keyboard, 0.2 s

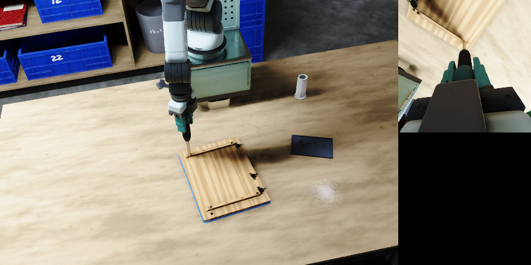R -110 995 1022, 1 100 0, -48 0 -88, 36. Camera 1173, -5 71 70, 100 6 0

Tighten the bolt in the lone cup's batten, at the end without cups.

> x36
